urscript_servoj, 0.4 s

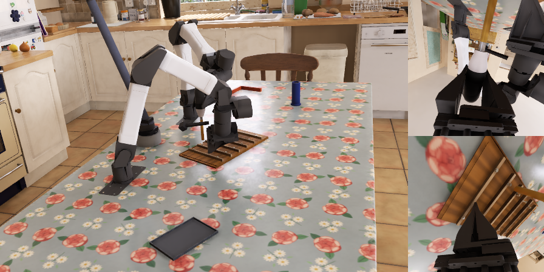R joints 29 20 105 55 68 2, 292 -94 791, -17 33 -93, -43 82 37, 0. L joints 38 -9 133 -10 24 -22, 240 -28 934, -27 -95 -17, 96 -27 0, 36. Camera 767 -1321 1389, -34 86 -38, 94 34 -7
servoj([0.5146, 0.3426, 1.8338, 0.9518, 1.1913, 0.0387]) # right
rq_move(255) # right
servoj([0.6599, -0.1526, 2.3254, -0.1766, 0.4181, -0.3909]) # left
rq_move(132) # left

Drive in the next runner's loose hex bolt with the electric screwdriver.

servoj([0.6690, -0.1481, 2.3580, -0.2216, 0.4270, -0.3830]) # left
rq_move(166) # left
